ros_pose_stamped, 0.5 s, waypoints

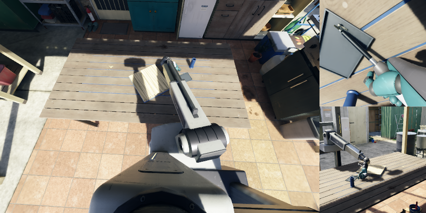R 759 -13 37, 36 -92 -17, 11 23 -97, 0, tips 35 65 102, 18 32 74, 5 29 74, -8 26 68, -20 27 68. Base. Camera 10 173 884, 36 1 -93, 3 -100 0
pose: {position: {x: 0.7588, y: -0.0135, z: 0.0375}, orientation: {x: -0.071, y: 0.762, z: -0.618, w: 0.179}}
gripper: {position: 0.0000}
thumb: {thumb_x: 0.0353, thumb_y: 0.0649, thumb_z: 0.1025}
index: {index_x: 0.0183, index_y: 0.0318, index_z: 0.0744}
middle: {middle_x: 0.0051, middle_y: 0.0291, middle_z: 0.0739}
ring: {ring_x: -0.0084, ring_y: 0.0261, ring_z: 0.0683}
little: {little_x: -0.0198, little_y: 0.0275, little_z: 0.0681}
base: {forward: 0.0000, left: 0.0000, turn_left: 0.000}

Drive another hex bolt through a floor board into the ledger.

pose: {position: {x: 0.7559, y: -0.0153, z: 0.0401}, orientation: {x: -0.060, y: 0.759, z: -0.623, w: 0.180}}
thumb: {thumb_x: 0.0341, thumb_y: 0.0681, thumb_z: 0.1012}
index: {index_x: 0.0196, index_y: 0.0318, index_z: 0.0740}
middle: {middle_x: 0.0052, middle_y: 0.0291, middle_z: 0.0738}
ring: {ring_x: -0.0084, ring_y: 0.0271, ring_z: 0.0563}
little: {little_x: -0.0178, little_y: 0.0285, little_z: 0.0481}
base: {forward: 0.0001, left: 0.0001, turn_left: 0.000}
